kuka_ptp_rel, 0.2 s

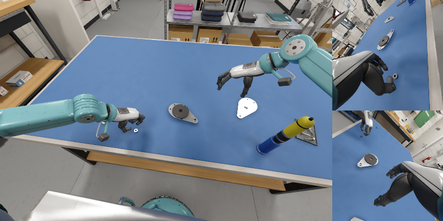R joints 79 39 -64 73 96 -69 -44, 597 -192 908, 1 0 -100, 34 94 0, 80, tips 16 1 126, 21 95 126, 4 97 125. L joints 54 64 -72 123 49 -45 20, 425 195 793, 0 -1 -100, -71 70 0, 12, tips 17 -28 107, 17 -66 108, 6 -44 74. Torso joints 255. Base. Head 9 53. Camera 162 12 1301, 59 10 -80, 16 -99 0

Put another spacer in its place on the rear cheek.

R: GRIP(80.5)
L: PTP_REL {A1 -1.49, A2 -1.03, A3 -0.47, A4 -1.51, A5 -1.90, A6 1.24, A7 0.18}
L: GRIP(11.7)
